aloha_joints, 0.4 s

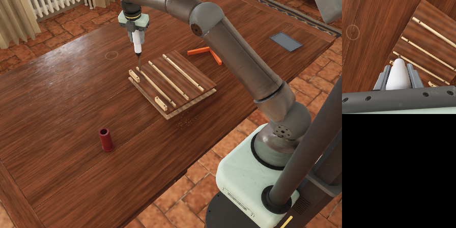R joints -12 51 -13 54 5 74 63, 723 46 222, 6 -10 -99, -87 -50 0, 34. Torso joints 488. Base. Camera -118 625 963, 47 -43 -77, -68 -74 0
[-0.207, 0.883, -0.235, 0.939, 0.083, 1.285, 1.092, 0.31, 0.488, 0.000, 0.000, 0.000]

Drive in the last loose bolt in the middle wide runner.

[-0.207, 0.889, -0.234, 0.950, 0.084, 1.268, 1.092, 0.22, 0.488, 0.000, 0.000, 0.000]
